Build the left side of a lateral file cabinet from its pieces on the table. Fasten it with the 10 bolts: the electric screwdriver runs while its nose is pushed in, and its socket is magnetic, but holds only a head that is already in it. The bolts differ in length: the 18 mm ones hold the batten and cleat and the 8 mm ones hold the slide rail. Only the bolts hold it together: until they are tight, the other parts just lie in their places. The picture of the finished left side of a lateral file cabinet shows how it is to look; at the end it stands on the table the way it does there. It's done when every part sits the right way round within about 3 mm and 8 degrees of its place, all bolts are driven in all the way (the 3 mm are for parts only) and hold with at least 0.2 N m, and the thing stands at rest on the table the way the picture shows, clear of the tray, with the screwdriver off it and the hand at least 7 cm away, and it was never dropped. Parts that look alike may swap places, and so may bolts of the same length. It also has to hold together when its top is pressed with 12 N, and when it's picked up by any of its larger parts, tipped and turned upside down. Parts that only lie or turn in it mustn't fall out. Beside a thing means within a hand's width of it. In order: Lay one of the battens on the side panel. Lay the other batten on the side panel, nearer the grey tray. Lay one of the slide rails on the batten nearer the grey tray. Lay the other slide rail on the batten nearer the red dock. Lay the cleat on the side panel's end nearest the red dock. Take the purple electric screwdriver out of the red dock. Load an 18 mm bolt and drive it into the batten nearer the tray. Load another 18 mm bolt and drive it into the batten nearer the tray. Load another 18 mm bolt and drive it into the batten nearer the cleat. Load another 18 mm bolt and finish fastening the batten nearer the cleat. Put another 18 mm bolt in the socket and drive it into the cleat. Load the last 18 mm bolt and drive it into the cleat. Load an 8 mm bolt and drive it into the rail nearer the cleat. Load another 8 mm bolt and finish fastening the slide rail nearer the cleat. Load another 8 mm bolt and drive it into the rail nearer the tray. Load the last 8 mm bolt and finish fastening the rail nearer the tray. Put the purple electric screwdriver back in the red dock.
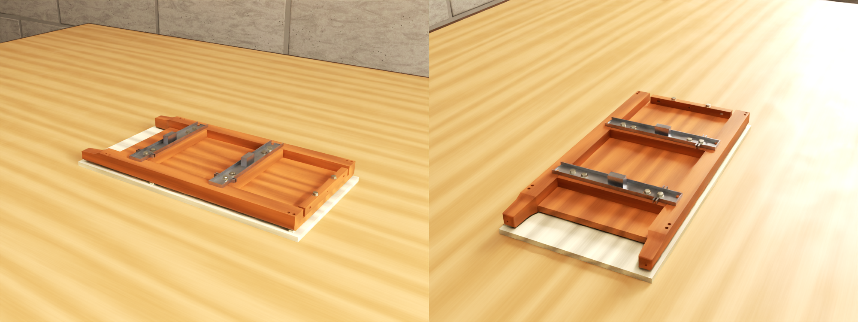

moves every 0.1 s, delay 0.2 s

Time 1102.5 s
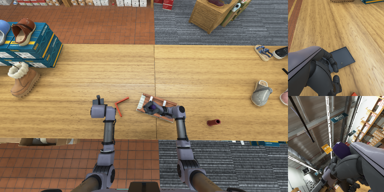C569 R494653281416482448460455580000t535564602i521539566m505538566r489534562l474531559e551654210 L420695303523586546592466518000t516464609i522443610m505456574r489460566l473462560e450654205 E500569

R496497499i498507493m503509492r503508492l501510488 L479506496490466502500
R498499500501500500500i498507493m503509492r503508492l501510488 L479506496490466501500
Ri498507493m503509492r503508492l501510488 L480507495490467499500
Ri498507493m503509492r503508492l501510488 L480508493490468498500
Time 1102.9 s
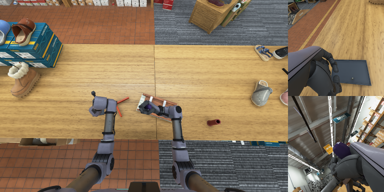C569 R490649280417482447460452579000t535564602i521539566m505538566r489534562l474531559e547654208 L410698300497592539573475563000t516464609i522443610m505456574r489460566l473462560e447653218 E500569

R500500500i498507493m503509492r503508492l501510488 L483509491491471498500
Ri498507493m503509492r503508492l501510488 L488510488494480498500
Ri498507493m503509492r503508492l501510488 L494509487497491499500
Ri498507493m503509492r503508492l501510488 L498508489
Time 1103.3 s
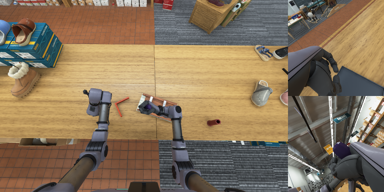C569 R489649280417482447461452578000t535564602i521539566m505538566r489534562l474531559e546654209 L401701296484596522535484592000t516464609i522443610m505456574r489460566l473462560e438649232 E500569

Ri498507493m503509492r503508492l501510487 L500504495
Ri498507493m503509491r503508492l501510487
Ri498507493m503509491r503508492l501510487
Ri498507493m503509492r503508492l501510488 L500500500
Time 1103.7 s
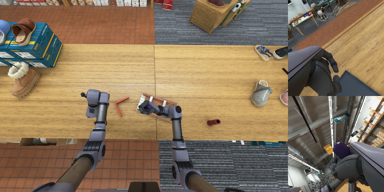C569 R488648281417482447461452579000t535564602i521539566m505538566r489534562l474531559e544652209 L398703294483597518528487595000t516464609i522443610m505456574r489460566l473462560e434648232 E500569

Ri498507493m503509492r503508492l501510488
Ri498507493m503509492r503508492l501510488
Ri498507493m503509492r503508492l501510488
Ri498507493m503509492r503508492l501510488
Ri498507493m503509492r503508492l501510488
Ri498507493m503509492r503508492l501510488
Ri498507493m503509492r503508492l501510487
Ri498507493m503509492r503508492l501510487
Ri498507493m503509492r503508492l501510488
Ri498507493m503509492r503508492l501510488
Ri498507493m503509492r503508492l501510488
Ri498507493m503509492r503508492l501510487
Ri498507493m503509492r503508492l501510487
Ri498507493m503509492r503508492l501510488
Ri498507493m503509492r503508492l501510488
Ri498507492m503509492r503508492l501510488
Ri498507492m503509491r503508492l501510487
Ri498507493m503509491r503508492l501510487
Ri498507493m503509492r503508492l501510488
Ri498507493m503509492r503508492l501510488
Ri498507493m503509492r503508492l501510488
Ri498507493m503509492r503508492l501510488
Ri498507493m503509492r503508492l501510488 B506496499
Ri498507493m503509492r503508492l501510488 B518488498
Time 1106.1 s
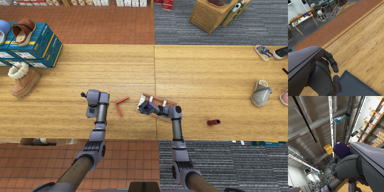C569 R489649280417482447460452578000t535564602i521539566m505538566r489534562l474531559e546654209 L400704292483597518528487595000t516464609i522443610m505456574r489460566l473462560e436649231 E500569

Ri498507493m503509492r503508492l501510488 B529480497
Ri498507493m503509492r503508492l501510488 B534476496
Ri498507493m503509492r503508492l501510488 B530479497
Ri498507493m503509492r503508492l501510488 B518487498
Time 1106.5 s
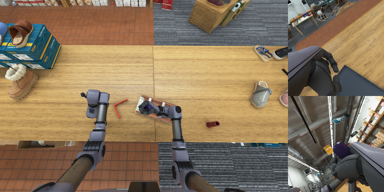C569 R491649282417481447461452579000t535564602i521539566m505538566r489534562l474531559e548653211 L401704295483597518528487595000t516464609i522443610m505456574r489460566l473462560e437649234 E500569

Ri498507492m503509492r503508492l501510488
Ri498507492m503509492r503508492l501510488
Ri498507493m503509492r503508492l501510488
Ri498507493m503509492r503508492l501510488
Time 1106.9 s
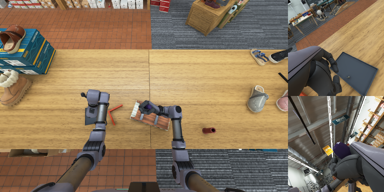C569 R490649282417482448461452579000t535564602i521539566m505538566r489534562l474531559e546653210 L400704296484597519529487595000t516464609i522443610m505456574r489460566l473462560e436649233 E500569

Ri498507493m503509492r503508492l501510488
Ri498507493m503509492r503508492l501510487
Ri498507493m503509492r503508492l501510487
Ri498507493m503509492r503508492l501510488
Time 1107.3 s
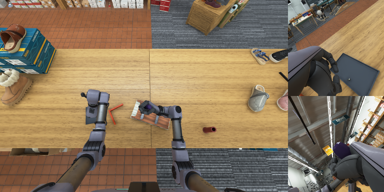C569 R491649286416482448462452579000t535564602i521539566m505538566r489534562l474531559e546654214 L401705300484597519529487595000t516464609i522443610m505456574r489460566l473462560e436650238 E500569

Ri498507493m503509492r503508492l501510488
Ri498507493m503509492r503508492l501510488
Ri498507493m503509492r503508492l501510488
Ri498507492m503509492r503508492l501510488
Ri498507492m503509492r503508492l501510488 L500501500
Ri498507493m503509492r503508492l501510488 L500507500
Ri498507493m503509492r503508492l501510488 L500515500
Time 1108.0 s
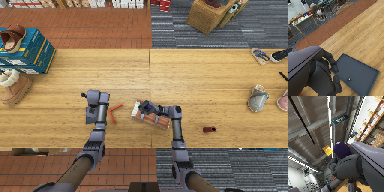C569 R491649286416482448462452579000t535564602i521539566m505538566r489534562l474531559e546654214 L401705300484597519529487595000t516464609i522443610m505456574r489460566l473462560e436650238 E500569

Ri498507493m503509492r503508492l501510488 L500521500
Ri498507493m503509492r503508492l501510488 L500523499
Ri498507493m503509492r503508492l501510487 L500519499
Ri498507493m503509492r503508492l501510487 L500512500
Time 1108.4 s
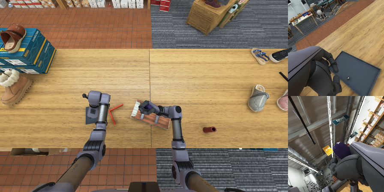C569 R491650286416482448462452579000t535564602i521539566m505538566r489534562l474531559e546654214 L401711300484597519529487595000t516464609i522443610m505456574r489460566l473462560e437649239 E500569

Ri498507493m503509492r503508492l501510488 L500507501
Ri498507493m503509492r503508492l501510488 L500504500
Ri498507493m503509491r503508492l501510488
Ri498507492m503509491r503508492l501510488
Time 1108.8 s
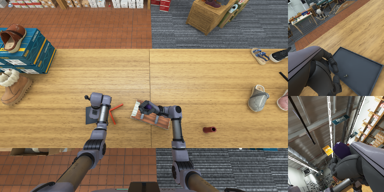C569 R491649286416482448462452579000t535564602i521539566m505538566r489534562l474531559e546654214 L401717300484597519529487595000t516464609i522443610m505456574r489460566l473462560e437649240 E500569

Ri498507492m503509492r503508492l501510488
Ri498507493m503509492r503508492l501510488
Ri498507493m503509492r503508492l501510488
Ri498507493m503509492r503508492l501510488
Ri498507493m503509492r503508492l501510488
Ri498507493m503509492r503508492l501510488
Ri498507493m503509492r503508491l501510488
Ri498507493m503509492r503508491l501510488
Ri498507493m503509492r503508492l501510488
Ri498507493m503509492r503508492l501510488
Ri498507493m503509492r503508492l501510488
Ri498507493m503509492r503508492l501510488
Ri498507493m503509492r503508492l501510488
Ri498507492m503509492r503508492l501510488
Ri498507492m503509492r503508492l501510487
Ri498507493m503509492r503508492l501510487
Ri498507493m503509492r503508492l501510488
Ri498507493m503509492r503508492l501510488
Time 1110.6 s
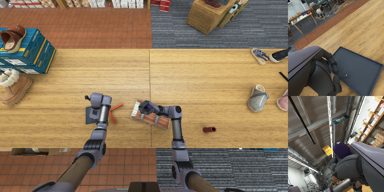C569 R491650286416482448462452579000t535564602i521539566m505538566r489534562l474531559e546654214 L401717300484597519529487595000t516464609i522443610m505456574r489460566l473462560e437649240 E500569

Ri498507493m503509492r503508492l501510488
Ri498507493m503509492r503508492l501510488 L499501501
Ri498507493m503509492r503508492l501510488 L494506503
Ri498507493m503509492r503508492l501510488 L490512505
Ri498507493m503509492r503508492l501510488 L491512504
Ri498507493m503509492r503508492l501510488 L494510502
Ri498507493m503509492r503508492l501510488 L498507500
